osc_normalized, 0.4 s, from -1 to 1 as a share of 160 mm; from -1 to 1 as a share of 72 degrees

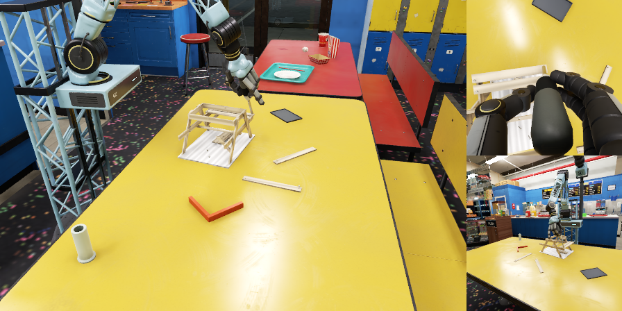R 670 82 226, 20 34 -92, 90 -44 4, 24, tips 0 -22 175, 30 18 177, 0 25 178, -30 95 177. Base. Camera 826 -1326 729, -12 86 -49, 99 14 -1

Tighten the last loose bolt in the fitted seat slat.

[0.008, 0.032, 0.077, -0.022, 0.007, 0.000, 0.88, 0.000, 0.000, 0.000, 0.000, 0.000, 0.000, 0.000, 0.000, 0.000, 0.000, 0.000, 0.000, 0.000, 0.000, 0.000]
